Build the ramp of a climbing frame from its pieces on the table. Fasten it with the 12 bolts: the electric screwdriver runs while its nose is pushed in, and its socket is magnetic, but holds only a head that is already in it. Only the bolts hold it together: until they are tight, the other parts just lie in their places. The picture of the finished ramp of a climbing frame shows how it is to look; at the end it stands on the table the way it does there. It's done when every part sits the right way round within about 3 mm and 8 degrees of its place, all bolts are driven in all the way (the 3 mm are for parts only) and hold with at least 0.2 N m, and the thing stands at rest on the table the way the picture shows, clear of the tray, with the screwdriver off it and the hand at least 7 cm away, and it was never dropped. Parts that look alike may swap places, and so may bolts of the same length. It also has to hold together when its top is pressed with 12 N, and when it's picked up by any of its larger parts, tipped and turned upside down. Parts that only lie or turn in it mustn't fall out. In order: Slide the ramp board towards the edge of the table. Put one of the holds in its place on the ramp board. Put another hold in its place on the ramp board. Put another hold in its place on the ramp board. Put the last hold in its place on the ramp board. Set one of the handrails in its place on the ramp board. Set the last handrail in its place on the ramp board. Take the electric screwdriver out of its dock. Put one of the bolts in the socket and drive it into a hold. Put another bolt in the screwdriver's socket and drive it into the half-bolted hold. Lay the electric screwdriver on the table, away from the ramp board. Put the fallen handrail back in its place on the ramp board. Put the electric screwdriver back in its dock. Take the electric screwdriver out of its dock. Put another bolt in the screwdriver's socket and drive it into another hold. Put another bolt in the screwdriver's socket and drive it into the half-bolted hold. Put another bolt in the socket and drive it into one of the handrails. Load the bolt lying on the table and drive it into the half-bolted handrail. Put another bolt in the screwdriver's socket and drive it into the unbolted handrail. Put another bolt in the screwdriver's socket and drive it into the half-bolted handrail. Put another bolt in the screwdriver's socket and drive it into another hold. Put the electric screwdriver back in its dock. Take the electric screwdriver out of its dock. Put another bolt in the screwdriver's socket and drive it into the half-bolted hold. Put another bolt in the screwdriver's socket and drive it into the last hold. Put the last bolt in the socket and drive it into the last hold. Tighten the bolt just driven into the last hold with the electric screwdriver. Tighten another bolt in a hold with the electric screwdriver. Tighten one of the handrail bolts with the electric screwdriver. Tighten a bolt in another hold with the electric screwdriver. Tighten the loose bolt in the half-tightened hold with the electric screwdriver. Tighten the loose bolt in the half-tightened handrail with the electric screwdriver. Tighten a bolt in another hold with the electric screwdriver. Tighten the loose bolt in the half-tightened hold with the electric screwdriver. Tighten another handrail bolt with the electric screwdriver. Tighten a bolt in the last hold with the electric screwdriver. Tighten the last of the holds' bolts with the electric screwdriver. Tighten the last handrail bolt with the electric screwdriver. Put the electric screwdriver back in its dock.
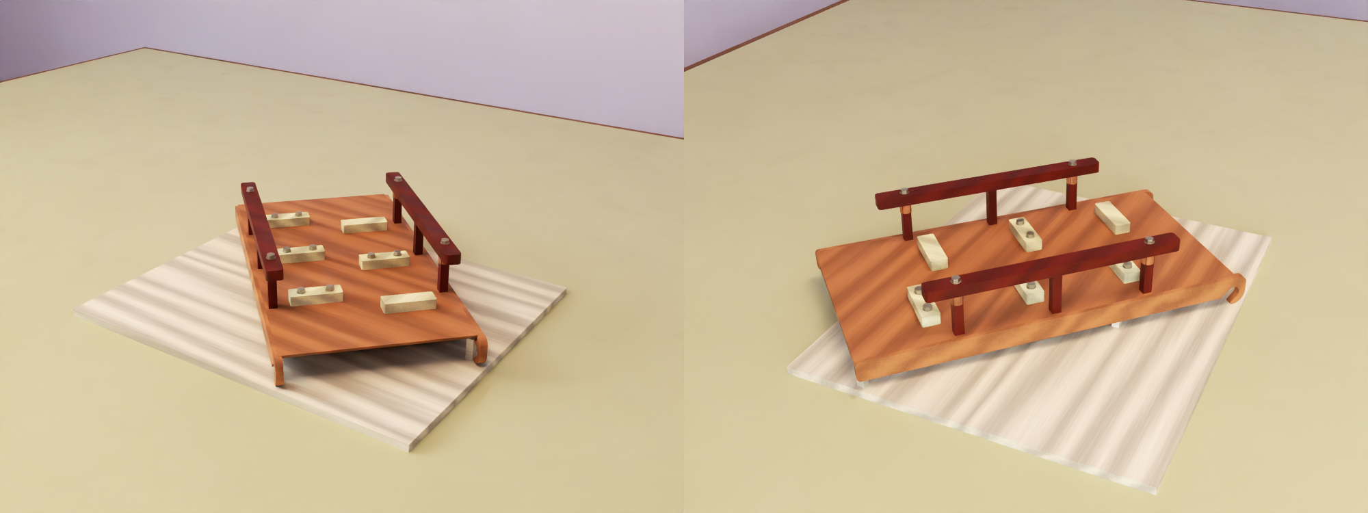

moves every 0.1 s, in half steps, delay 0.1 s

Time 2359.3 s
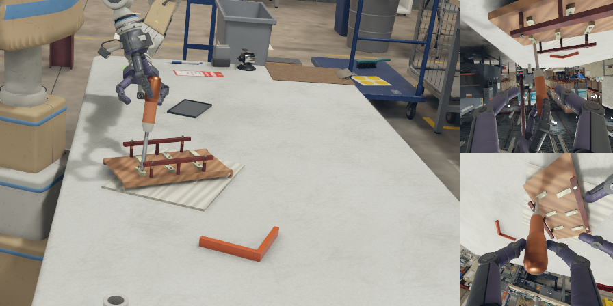C521 R465627675541587473514523596029t500477645i500522645e422532660 L459639696516531406599500516060t500539646i500462646e461593811

R491492453529500494500
R492494457528500495500
R494496467522500498500
R494498479514500499500
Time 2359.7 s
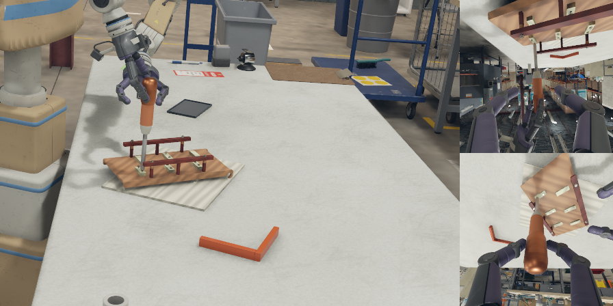C521 R464626667544589490514504599029t500477645i500522645e410533638 L459639695516531406599500516060t500539646i500462646e461593811

R497504493
R498508500
R499508504
R498506502
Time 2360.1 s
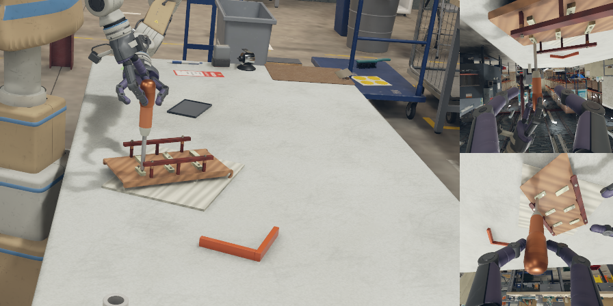C521 R464626665544590494514499599029t500477645i500522645e406535632 L459639696516531406599500516060t500539646i500462646e461593811

hold
R498504500
hold
R496502501
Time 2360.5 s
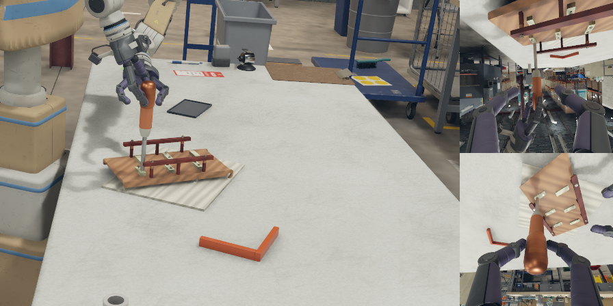C521 R464627665544590494514499599029t500477645i500522645e406535632 L459639696516531406599500516060t500539646i500462646e461593811

R496496501e503494506
R498494502
hold
R498498502
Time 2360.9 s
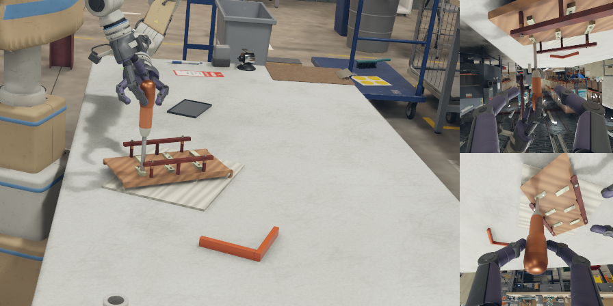C521 R464626665544590494514499599029t500477645i500522645e406534632 L459639696516531406599500516060t500539646i500462646e461593811

hold
hold
hold
hold
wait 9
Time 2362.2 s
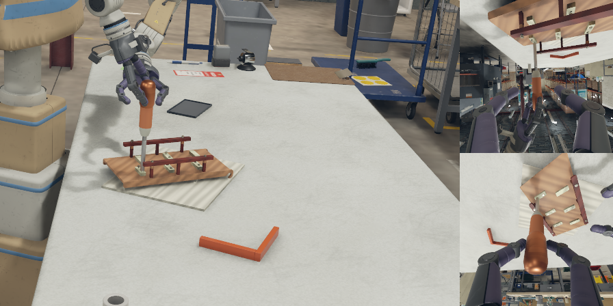C521 R464626665544590494514499599029t500477645i500522645e406534632 L459639696516531406599500516060t500539646i500462646e461593811

hold
hold
hold
hold
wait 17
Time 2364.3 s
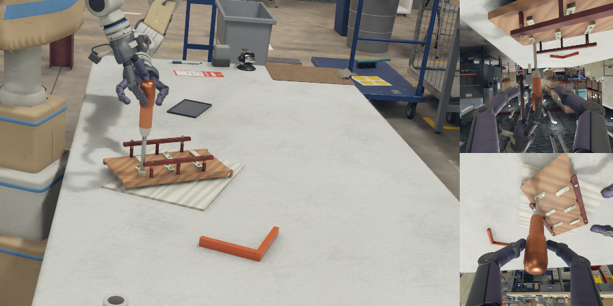C521 R464626665544590494514499599029t500477645i500522645e406534632 L459639696516531406599500516060t500539646i500462646e461593811

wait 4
Lt500497501i500503501
L499496496t500495500i500507500
L500496488t500488498i500518497
L502496467t500499500i500501500
L505498442i500495501
L512498422
